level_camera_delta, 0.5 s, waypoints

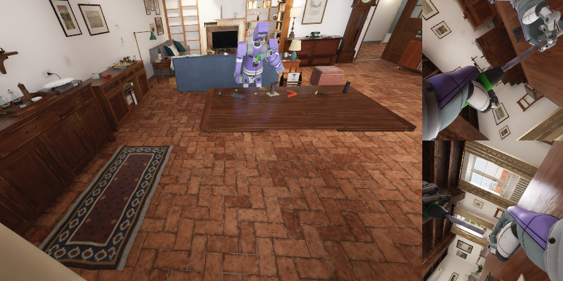R 461 620 1966, 92 -24 -32, -33 -1 -94, 0, tips 18 40 106, 19 53 108, 6 45 63, -10 43 57. L 433 447 1910, -32 13 -94, 94 -12 -33, 0, tips 16 -37 123, 18 -46 124, 6 -41 76, -10 -39 73. Base. Camera 1571, -3 59 81, 100 5 0

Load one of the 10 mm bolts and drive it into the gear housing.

R500500498495508500501t500503498i500497499m500499501r500500500 L504502500500491500500t505474489i505524486m500499496r500499493 B500500500
